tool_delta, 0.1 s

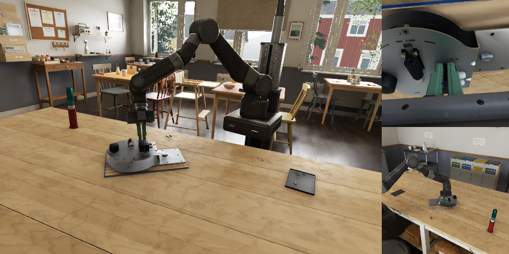R -184 388 893, 15 90 -42, 95 -1 31, 6. Base. Camera 1227, 2 34 94, 100 -5 0

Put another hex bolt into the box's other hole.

R501500502500500500497 B500500500
